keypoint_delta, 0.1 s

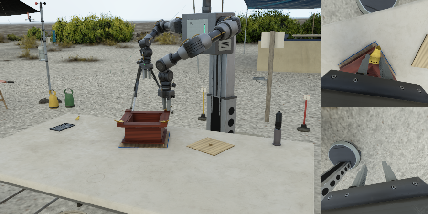R -119 460 2723, 0 100 0, -64 0 77, 43. L 29 534 1979, 1 100 1, 64 0 -77, 28. Base. Camera 698, -1 26 97, 100 2 0

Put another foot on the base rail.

R500500500 L500502500482500522518500479
